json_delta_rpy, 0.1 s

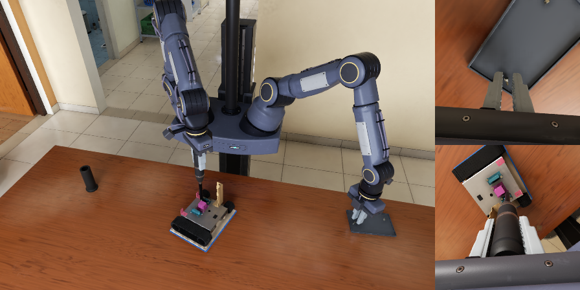R 434 -6 246, 0 1 -100, -71 -71 0, 32. L 355 538 28, 0 0 -100, 78 63 0, 12. Base. Camera 1143 244 915, -76 -20 -62, -24 97 -1

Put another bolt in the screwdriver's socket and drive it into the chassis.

{"right": {"grip": 0.00}}
